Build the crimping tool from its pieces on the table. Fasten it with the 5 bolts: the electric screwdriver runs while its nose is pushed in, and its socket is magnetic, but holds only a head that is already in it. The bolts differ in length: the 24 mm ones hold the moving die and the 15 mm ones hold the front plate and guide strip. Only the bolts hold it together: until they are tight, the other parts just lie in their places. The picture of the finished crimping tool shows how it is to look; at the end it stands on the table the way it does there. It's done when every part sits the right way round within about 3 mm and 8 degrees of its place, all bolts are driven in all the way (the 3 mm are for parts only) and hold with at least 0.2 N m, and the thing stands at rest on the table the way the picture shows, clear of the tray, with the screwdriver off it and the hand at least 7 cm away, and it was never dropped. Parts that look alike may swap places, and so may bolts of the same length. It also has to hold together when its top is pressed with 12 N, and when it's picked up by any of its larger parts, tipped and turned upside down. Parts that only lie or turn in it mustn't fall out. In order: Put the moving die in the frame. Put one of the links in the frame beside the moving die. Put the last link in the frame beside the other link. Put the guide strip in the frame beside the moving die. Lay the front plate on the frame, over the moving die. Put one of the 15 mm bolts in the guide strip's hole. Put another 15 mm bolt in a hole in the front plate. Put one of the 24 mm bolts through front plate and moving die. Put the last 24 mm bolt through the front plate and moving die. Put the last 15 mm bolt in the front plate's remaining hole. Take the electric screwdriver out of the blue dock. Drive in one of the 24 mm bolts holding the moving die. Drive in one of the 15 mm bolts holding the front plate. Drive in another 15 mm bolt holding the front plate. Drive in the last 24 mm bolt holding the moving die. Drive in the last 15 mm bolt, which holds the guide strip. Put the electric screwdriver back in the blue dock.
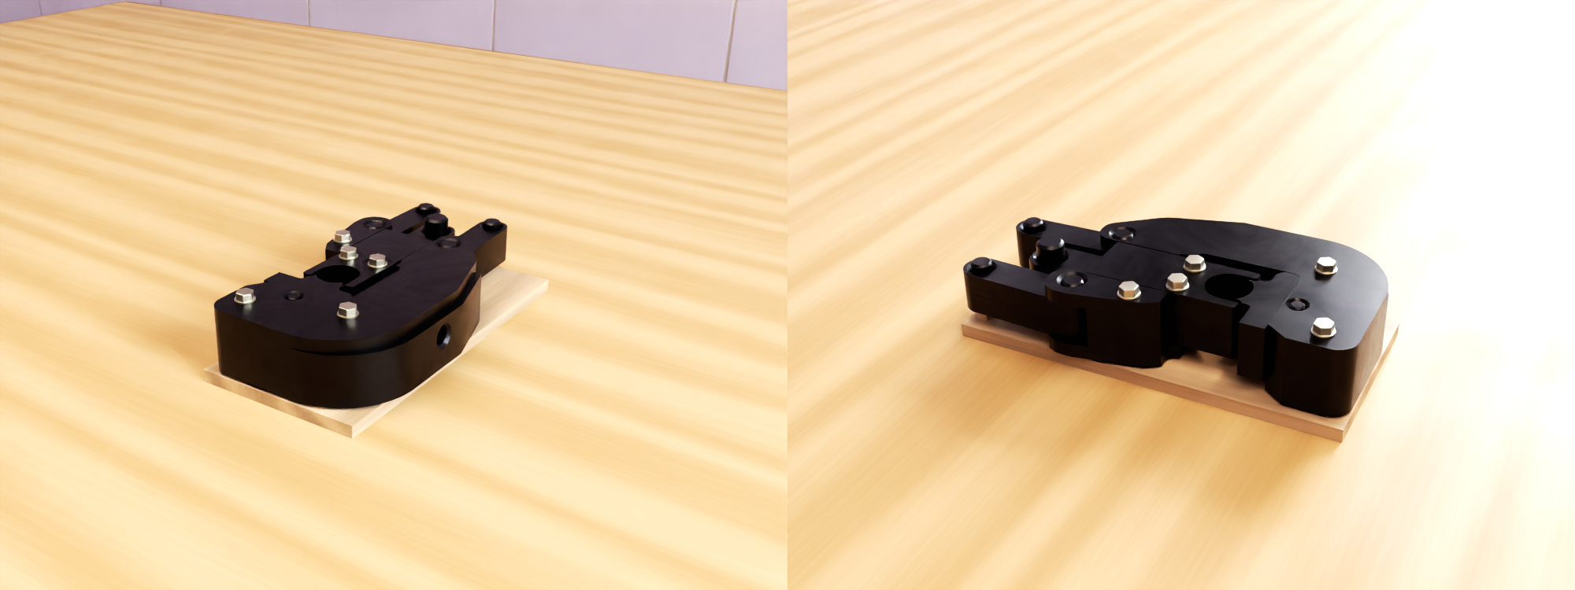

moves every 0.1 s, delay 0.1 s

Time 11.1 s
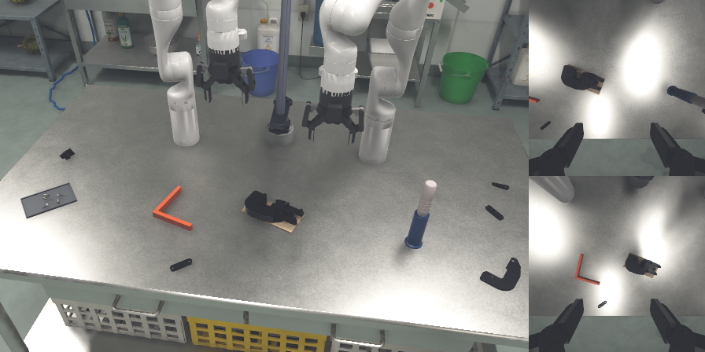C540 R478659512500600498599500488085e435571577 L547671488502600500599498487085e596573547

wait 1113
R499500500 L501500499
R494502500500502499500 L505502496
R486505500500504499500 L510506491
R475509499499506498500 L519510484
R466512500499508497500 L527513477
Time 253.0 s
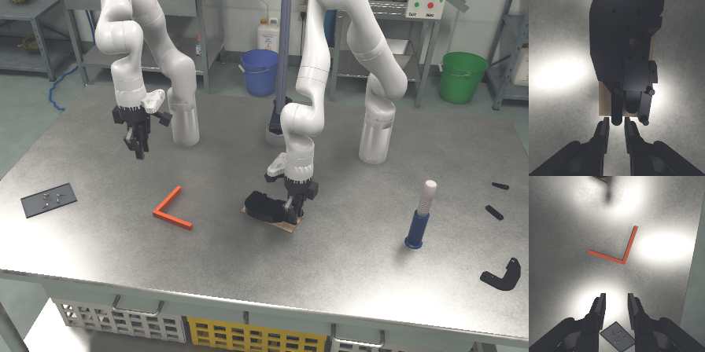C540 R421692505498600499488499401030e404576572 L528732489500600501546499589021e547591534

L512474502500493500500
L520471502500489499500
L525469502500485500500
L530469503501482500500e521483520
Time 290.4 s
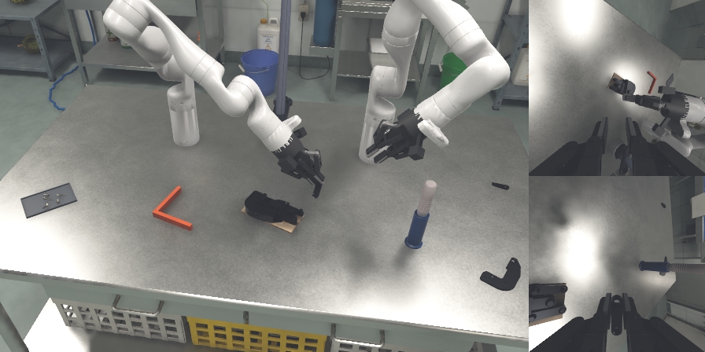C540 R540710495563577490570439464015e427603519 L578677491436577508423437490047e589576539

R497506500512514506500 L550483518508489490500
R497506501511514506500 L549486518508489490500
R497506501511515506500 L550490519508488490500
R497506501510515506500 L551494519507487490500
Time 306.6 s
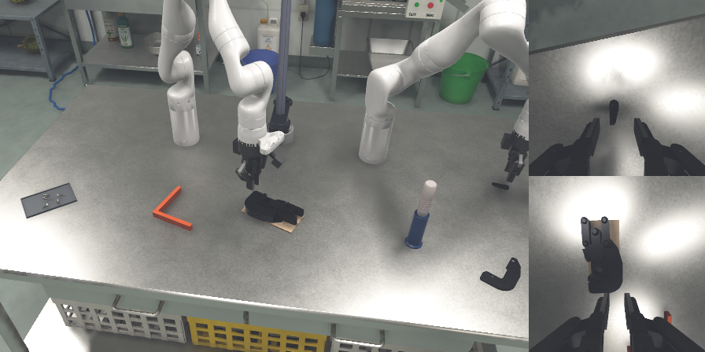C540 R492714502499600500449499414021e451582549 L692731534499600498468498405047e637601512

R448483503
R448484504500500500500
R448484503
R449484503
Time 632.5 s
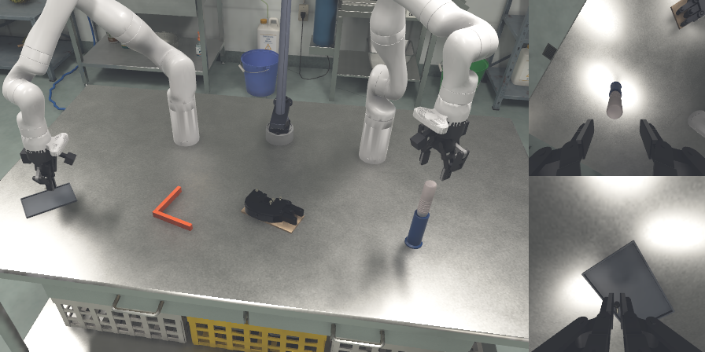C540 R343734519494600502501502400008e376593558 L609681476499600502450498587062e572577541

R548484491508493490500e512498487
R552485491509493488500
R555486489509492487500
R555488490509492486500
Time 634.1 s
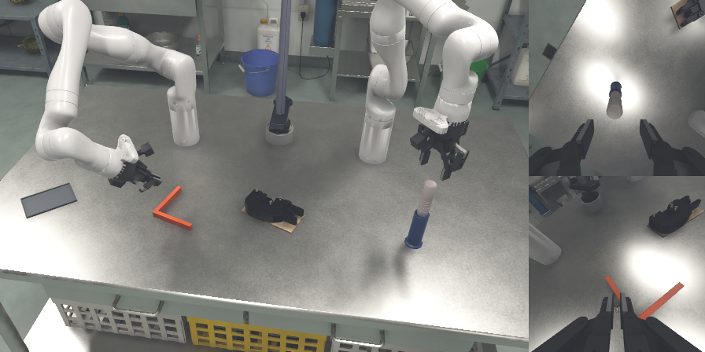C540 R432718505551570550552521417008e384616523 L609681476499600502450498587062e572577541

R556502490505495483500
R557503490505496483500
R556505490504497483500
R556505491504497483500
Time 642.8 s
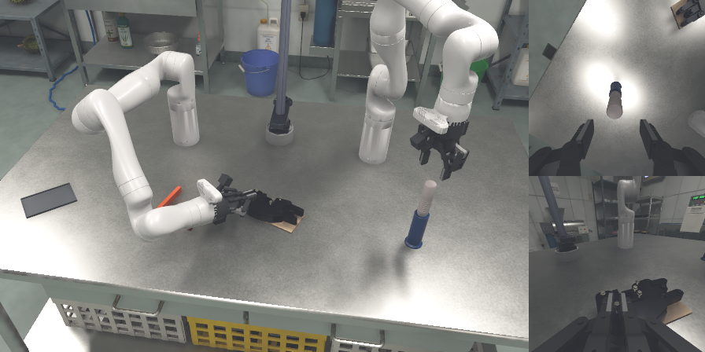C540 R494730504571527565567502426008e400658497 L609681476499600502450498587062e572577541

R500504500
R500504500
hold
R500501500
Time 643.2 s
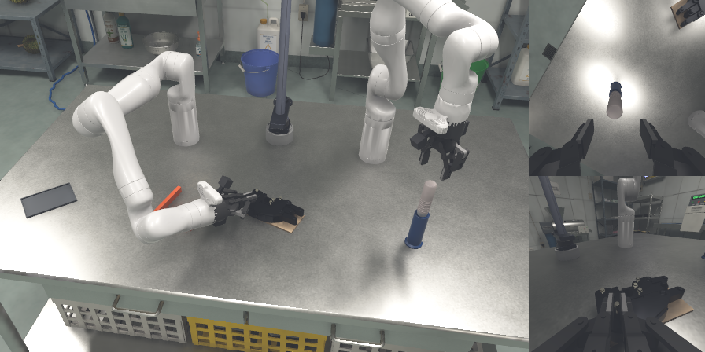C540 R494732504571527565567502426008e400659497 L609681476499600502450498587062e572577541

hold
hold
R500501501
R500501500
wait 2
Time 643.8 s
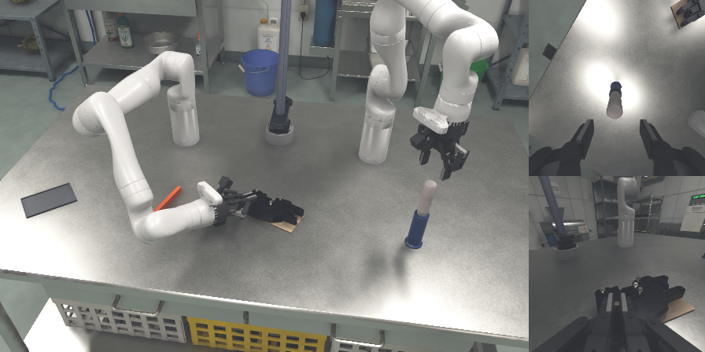C540 R494732504571527565567502426008e400659497 L609681476499600502450498587062e572577541

hold
hold
hold
hold
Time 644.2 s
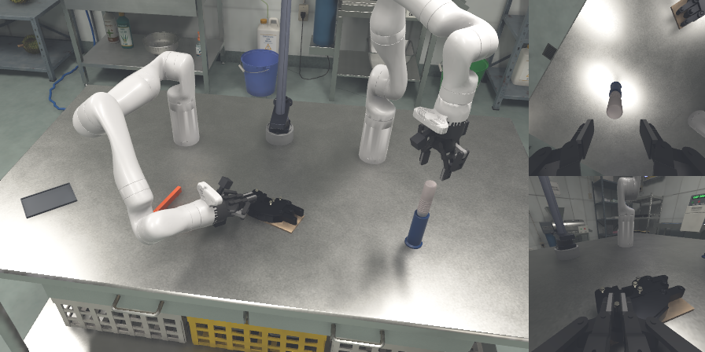C540 R494732504571527565567502426008e400659496 L609681476499600502450498587062e572577541

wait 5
R500501500
R500502500
R500503500
hold
R500502500500500500514
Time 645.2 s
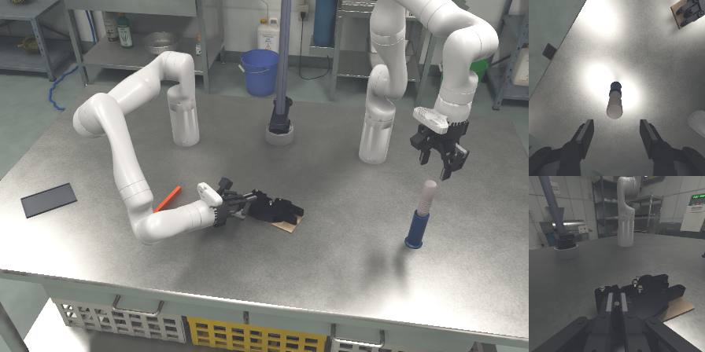C540 R494733504571527565567502426008e400660496 L609681476499600502451498587062e572577541

R500501500500500500506
hold
hold
hold
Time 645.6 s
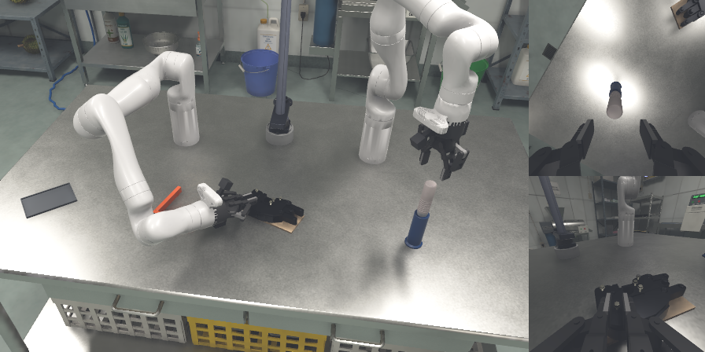C540 R494733504571527565567502426014e400660496 L609681476499600502450498587062e572577541

R500498500
R499496499
R497491497
R494487494
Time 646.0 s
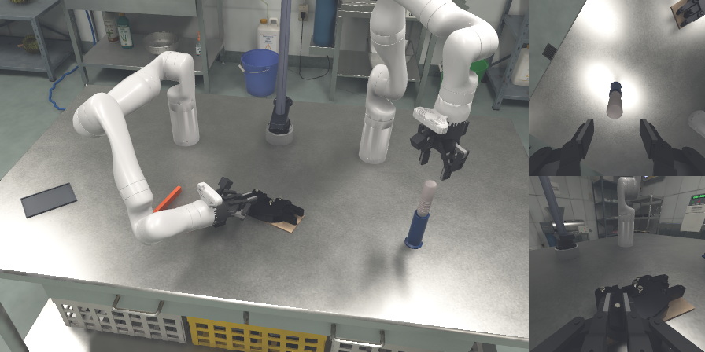C540 R494732504571527565567502426014e400659497 L609681476499600502451498587062e572577541

R489482492499500501500
R484480492498500503500
R478478493495500506500
R473480496493500508540
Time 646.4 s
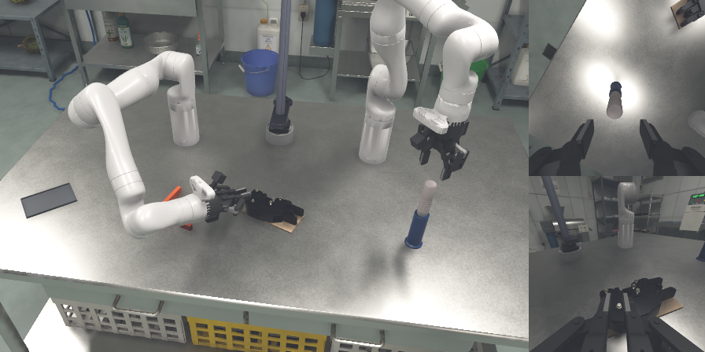C540 R487723501570532564567502426014e397650499 L609681476499600502451498587062e572577541

R469481499490500511540
R466483502488499514540
R465483504487499515540
R463485505487500516526
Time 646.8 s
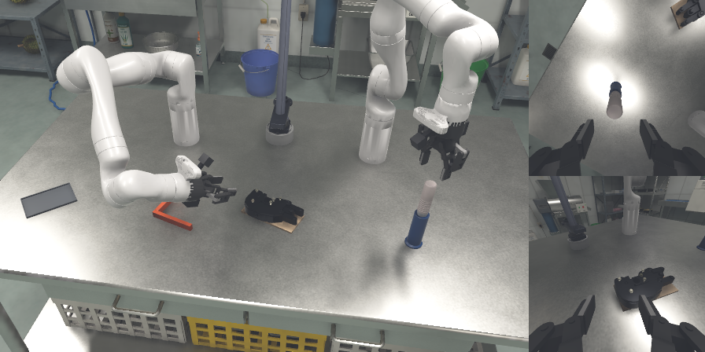C540 R474716501562554557567502425075e394627509 L609681476499600502450498587062e572577541

R463484504486500516500
R464483504486500516500
R463484505487499516500
R463484505487500516500
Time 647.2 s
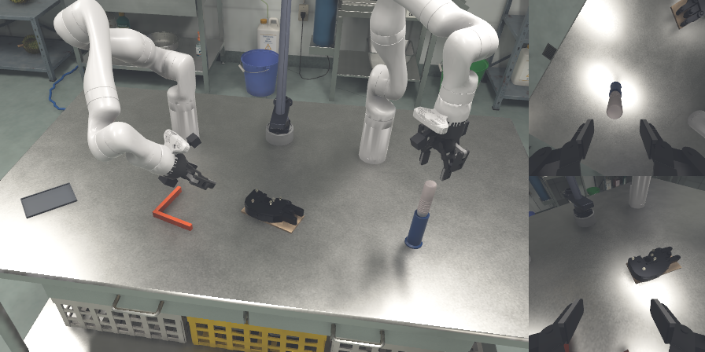C540 R458710502548576543566502425085e395605526 L609681476499600502450498587062e572577541

R464483504486500516500
R463484503486500516500
R464484503486499516500
R464483504487499516500
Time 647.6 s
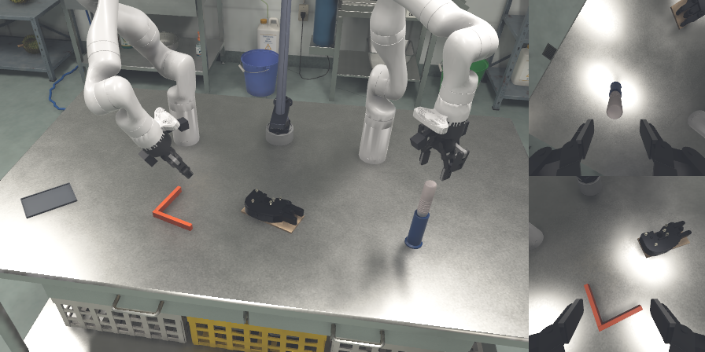C540 R442703503529592526566501425085e401588544 L609681476499600502450498587062e572577541

R464482504487500515500
R464483503487500515500
R466484502487500515500
R472486502489500513500
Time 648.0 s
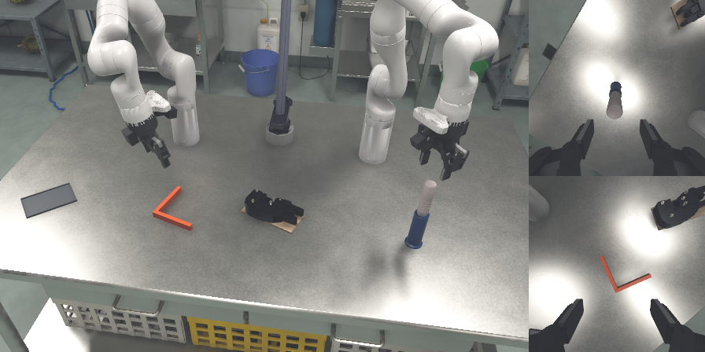C540 R427696504509599508566500425085e410577563 L609681476499600502450498587062e572577541

R478489502492500510500
R486493502495500506500
R493496501497500504500
hold
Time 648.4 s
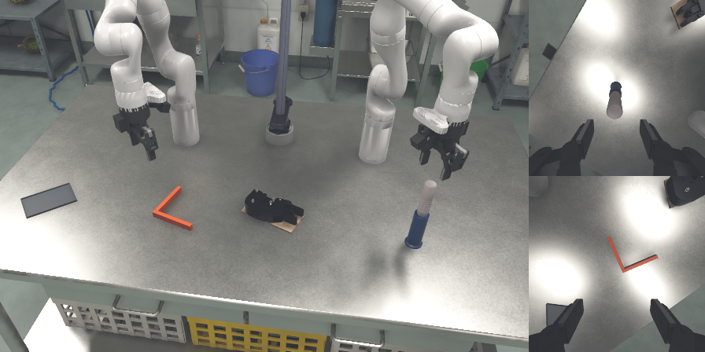C540 R420693504499600499566500424085e414573572 L609681476499600502450498587062e572577541

hold
R500500500
hold
hold
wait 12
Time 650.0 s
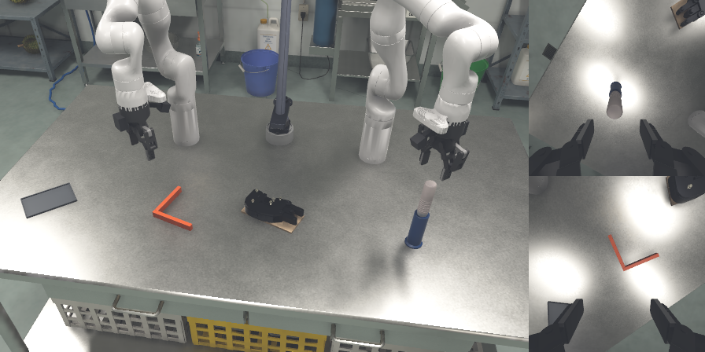C540 R420693504498600499566500425085e415573572 L609681476499600502450498587062e572577541

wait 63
L500502500500500500486
L501507499
L501514499
L502520498
L501525499
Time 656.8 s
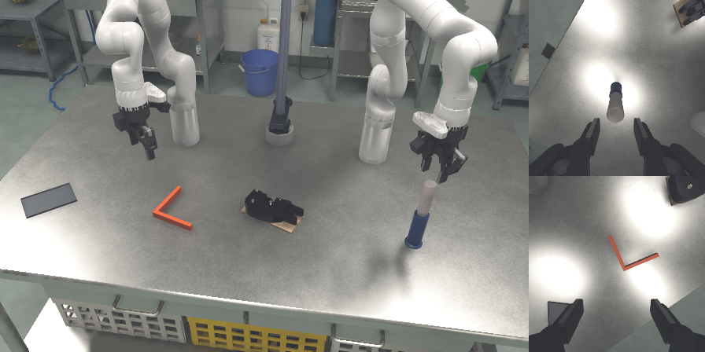C540 R420693504498600499566500425085e415573572 L609686476499600502451498587048e572578538

L501529499
L501528499e494508485
L501525499
L500519500
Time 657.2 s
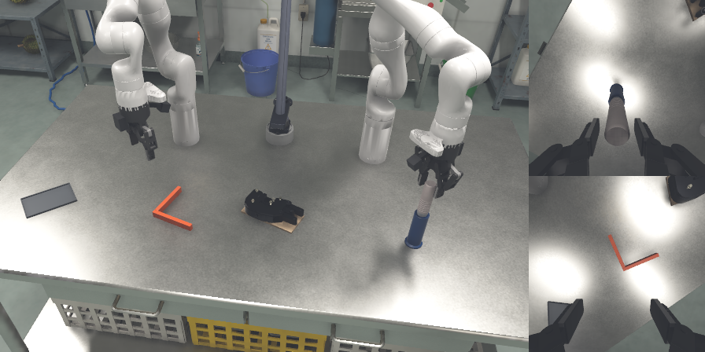C540 R420693504498600499566500425085e415573572 L609697475499600502451498587048e570582532

L500513500
L500507500
hold
hold
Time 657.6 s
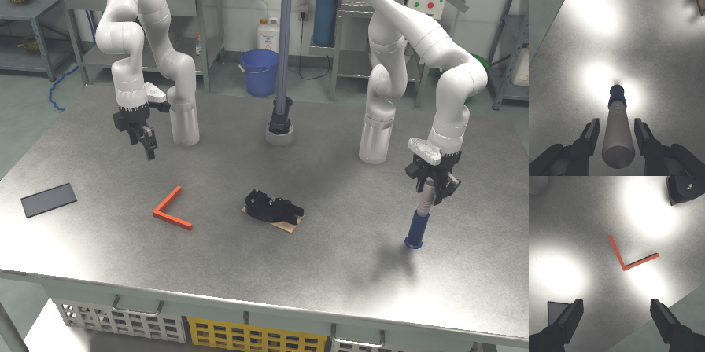C540 R420693504498600499566500425085e415573572 L609701475499600502450498587048e569582530

L500500500500500500460
L500500500500500500460
L500500500500500500460
L500500500500500500490
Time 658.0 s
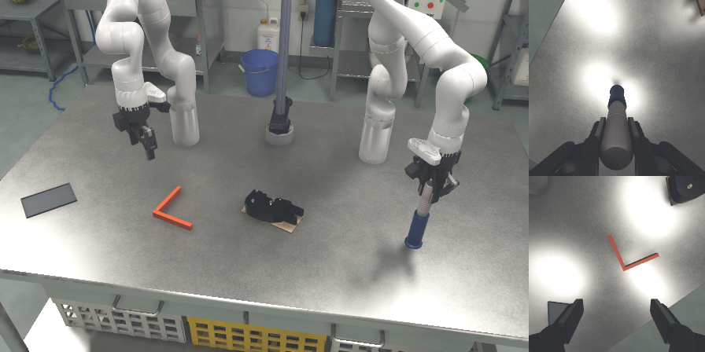C540 R420693504498600499566500425085e415573572 L609701475499600502450498587030e569582530

L500500500500500500490
L500500500500500500490
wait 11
L500498500
L500494500
L500487500
L500480500
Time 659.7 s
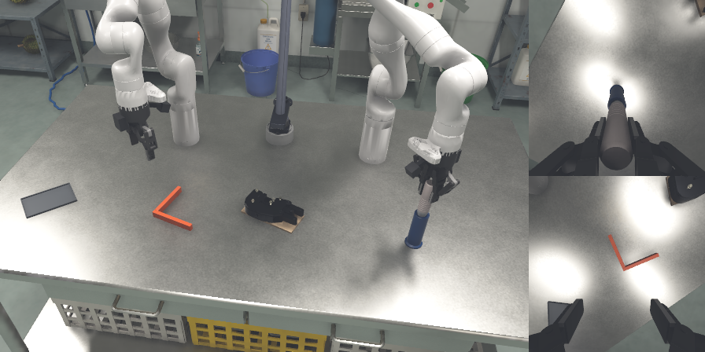C540 R420693504498600499566500425085e415573572 L609699476499600502450498587030e570582532

L500471500
L500464500e503492516
L501459500
L500457500
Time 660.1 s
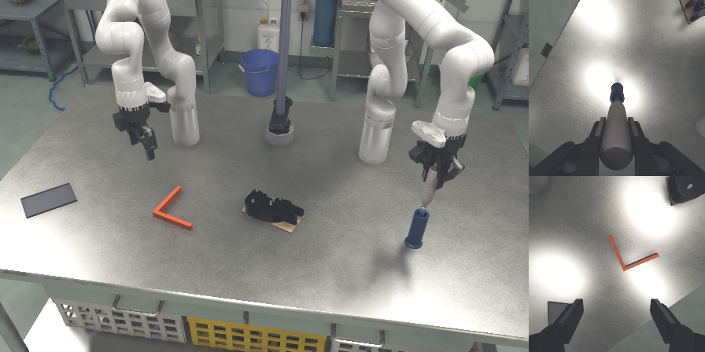C540 R420693504498600499566500425085e415573572 L609685476500600502451498587030e572578539

L499456500
L496458501e504495514
L490465503
L481475504
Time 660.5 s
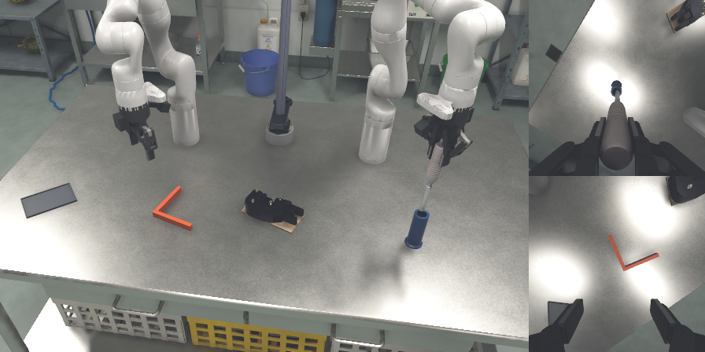C540 R420693504498600499566500425085e415573572 L607668476499600502450498587030e574575546

L473486507
L467493509
L467497510
L471499508
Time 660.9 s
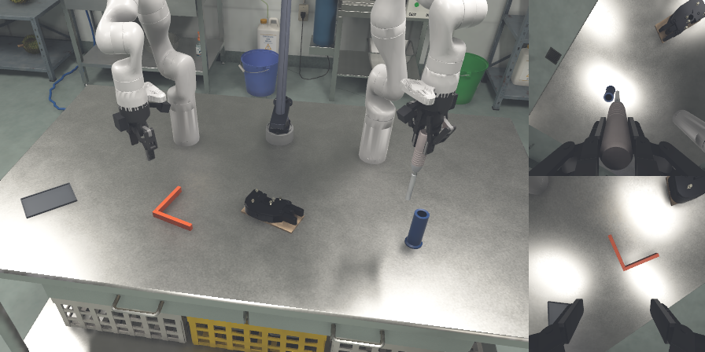C540 R420693504498600499566500425085e415573572 L595664479500600502450498587030e574573554

L479500506e497499509
L486499503
L494499501
hold
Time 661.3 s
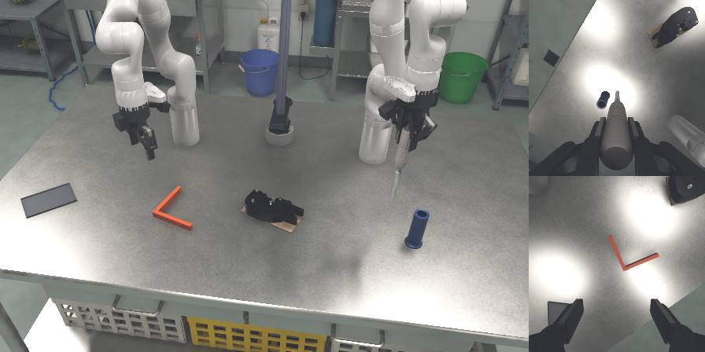C540 R420693504498600499566500425085e415573572 L589664481500600502451498587030e573573556

hold
hold
hold
hold
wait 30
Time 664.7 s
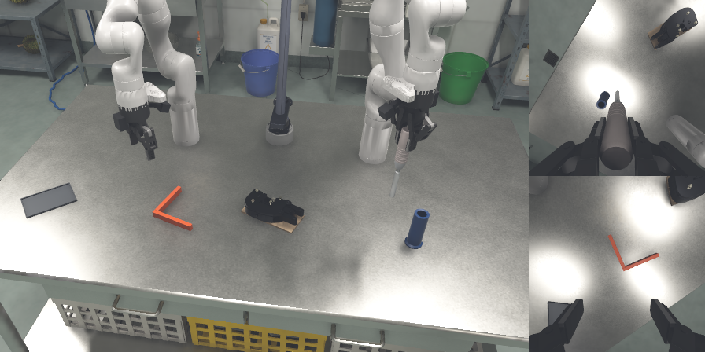C540 R420693504498600499566500425085e415573572 L589664481500600502450498587030e573573556

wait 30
L499499501
L495499502
L489499503
L478499505
L467498509
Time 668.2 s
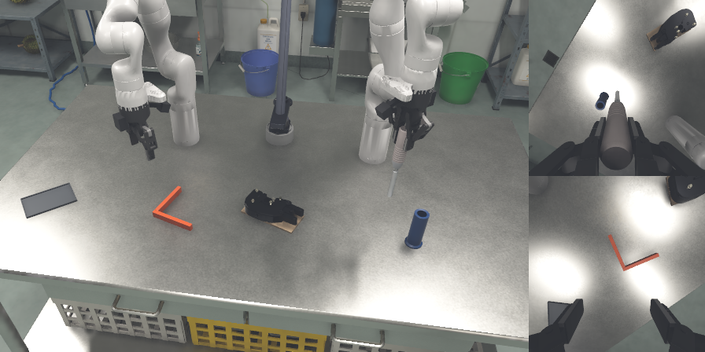C540 R420693504498600499566500425085e415573572 L586664482500600502450498587030e574573558

L457498512
L452499514e494500514
L448501515
L447503515
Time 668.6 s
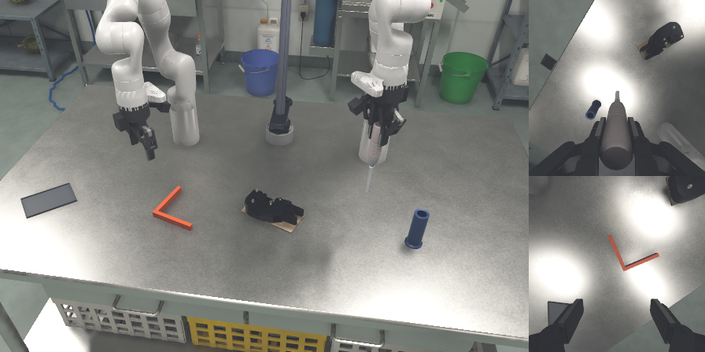C540 R420693504498600499566500425085e415573572 L568664487500600502450498587030e572572564

L447505515
L448506515e482504507
L448508515
L448510515
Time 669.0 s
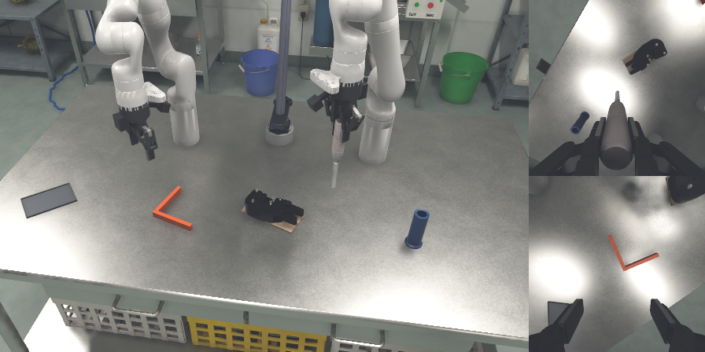C540 R420693504498600499566500425085e415573572 L546666492500600502450498587030e565574567

L448512515e473509506
L449513514
L452515513
L455517512
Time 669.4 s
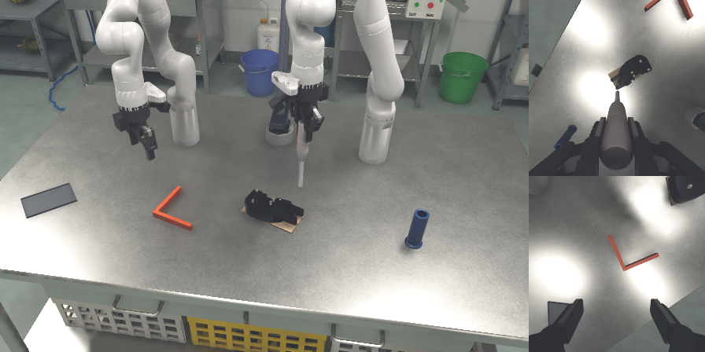C540 R420693504498600499566500425085e415573572 L524672498500600502450498587030e553578568

L464519511e476511504
L474518508
L486515504
L493511502
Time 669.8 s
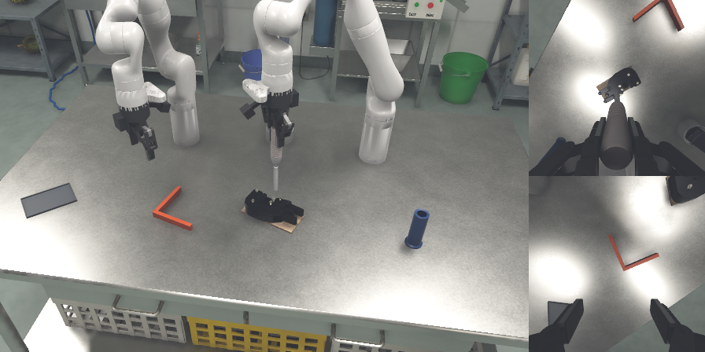C540 R420693504498600499566500425085e415573572 L511680502500600502450498587030e545583569

L498505500
hold
L501499500
hold
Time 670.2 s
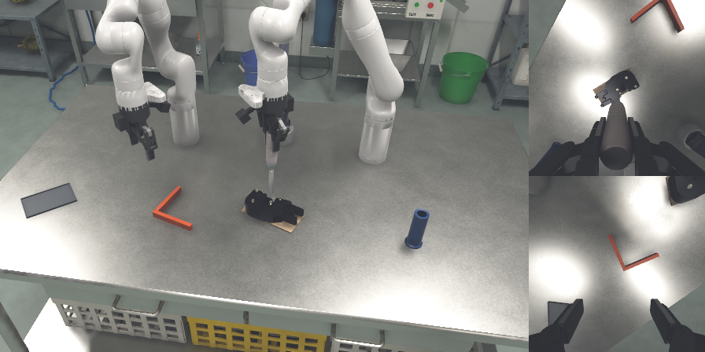C540 R420693504498600499566500425085e415573572 L509682502500600502450498587030e544583569

hold
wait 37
L500502500
L500505499
L500510499
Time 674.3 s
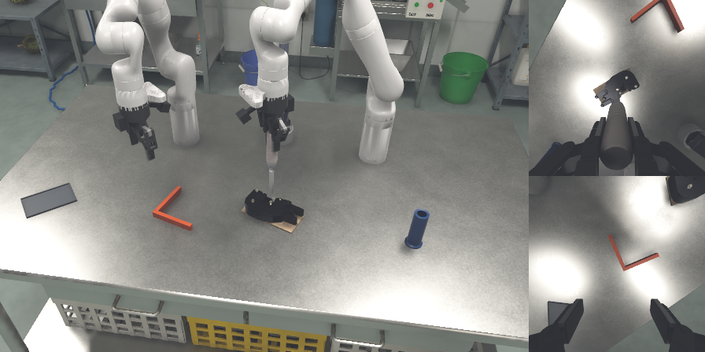C540 R420693504498600499566500425085e415573572 L510683502500600502451498587030e544583569

L500513500
L500514501
L499513500
L500510500
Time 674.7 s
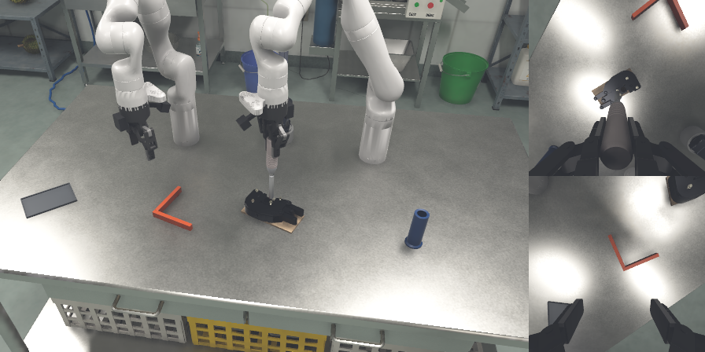C540 R420693504498600499566500425085e415573572 L510688502500600502450498587030e542584568

L500506500
L500503500
L500503501
L501504501
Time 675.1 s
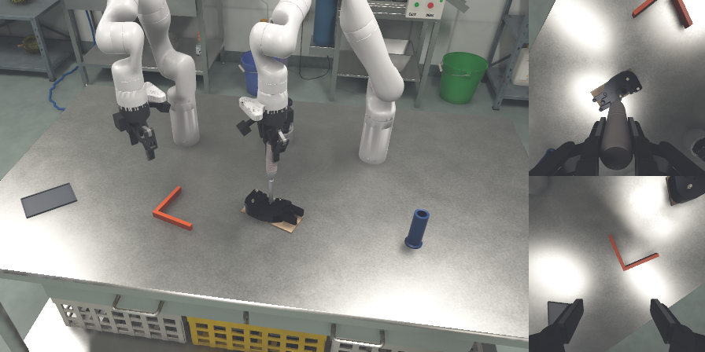C540 R420693504498600499566500425085e415573572 L509691502500600502450498587030e541585568

L502506501e496502503
L502508502
L502506503
L501506502
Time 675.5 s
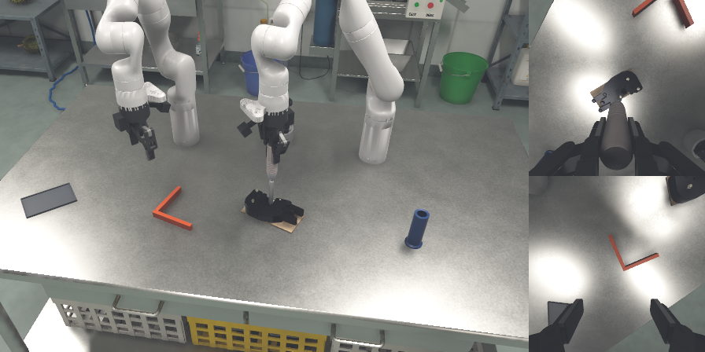C540 R420693504498600499566500425085e415573572 L510692502499600502450498587030e541585569

L501505502
L501505501
L501505502
L501505502
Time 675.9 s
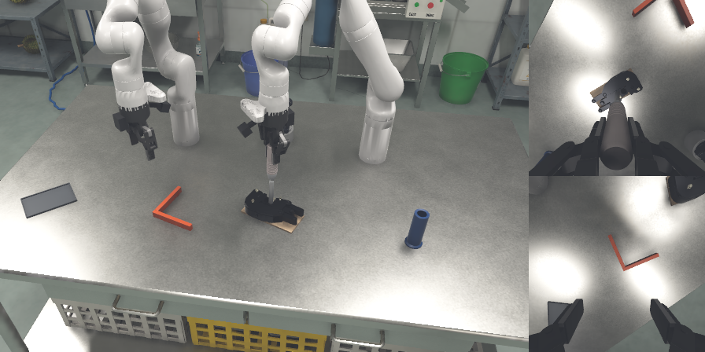C540 R420693504498600499566500425085e415573572 L510693502499600501450498587030e541585569

L501505502
hold
hold
L501505502
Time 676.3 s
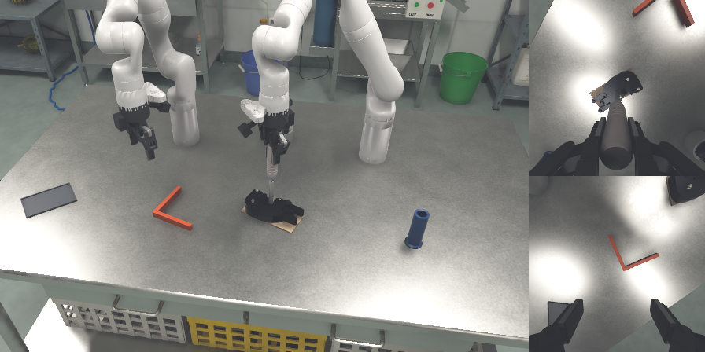C540 R420693504498600499566500425085e415573572 L510693503499600501450498587030e541585569

L501506502
hold
hold
hold
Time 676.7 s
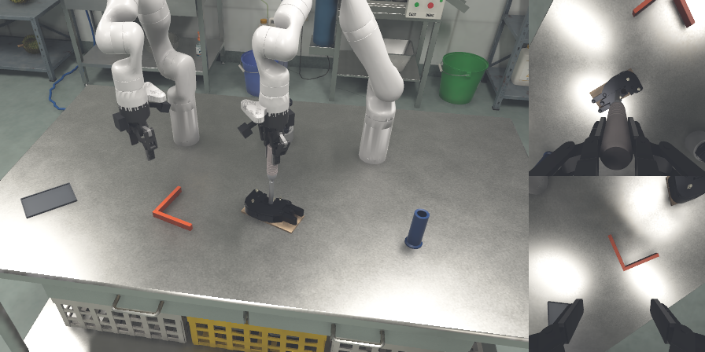C540 R420693504498600499566500425085e415573572 L510693503499600501450498587030e541585569

L501505502
L501506502
hold
hold
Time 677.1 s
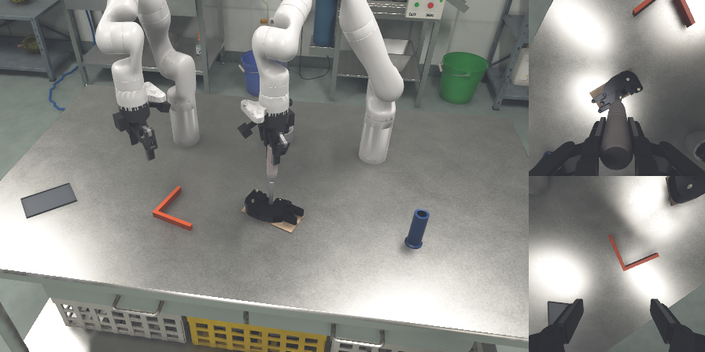C540 R420693504498600499566500425085e415573572 L510693503499600501450498587030e541585569

hold
L502506502
hold
hold
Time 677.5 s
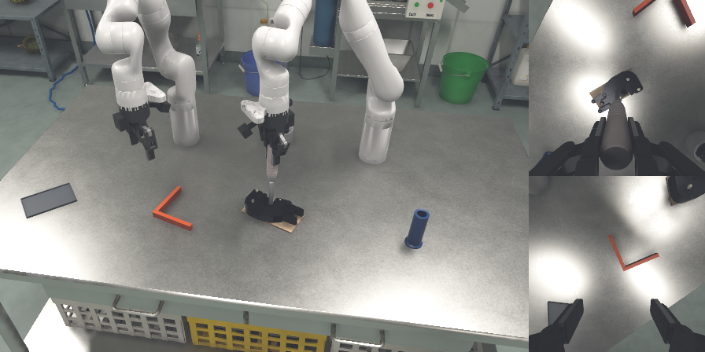C540 R420693504498600499566500425085e415573572 L510694503499600501450498587030e541585569

hold
L502506502
hold
L502506502
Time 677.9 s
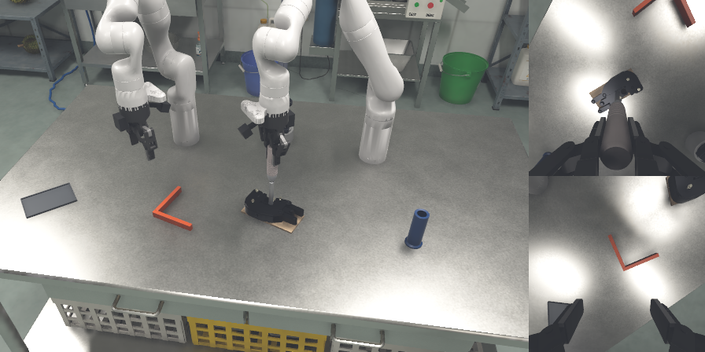C540 R420693504498600499566500425085e415573572 L510694503498600501450498587030e541585569

hold
L502506502
hold
L502506502
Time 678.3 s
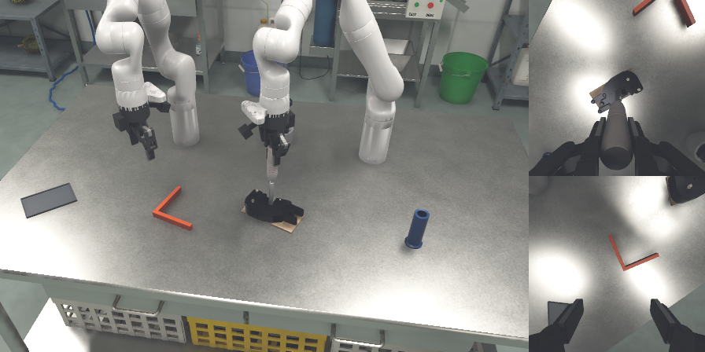C540 R420693504498600499566500425085e415573572 L510694503498600501450498587030e541585569

L501506502
hold
hold
hold
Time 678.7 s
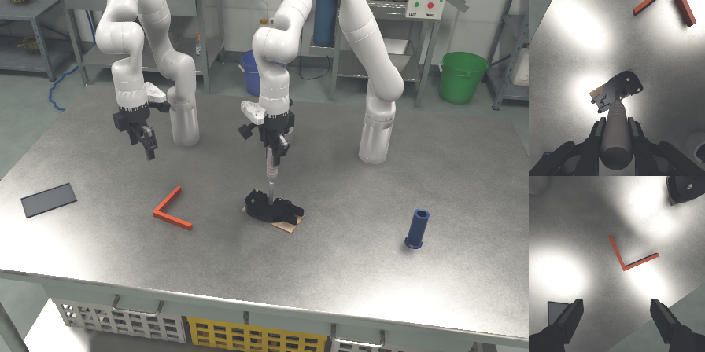C540 R420693504498600499566500425085e415573572 L510694503499600501450498587030e541585569

hold
hold
hold
hold
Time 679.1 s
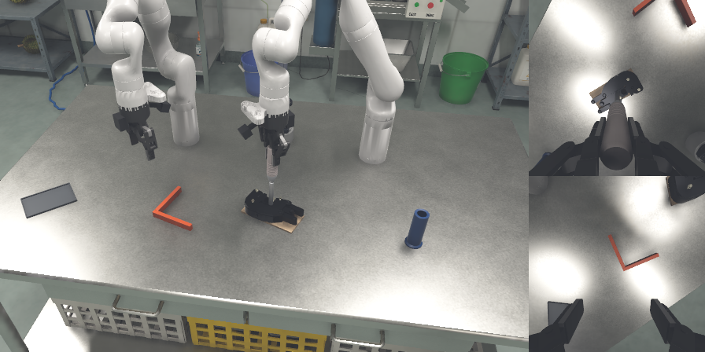C540 R420693504498600499566500425085e415573572 L510694503499600501450499587030e541585569

hold
hold
hold
hold
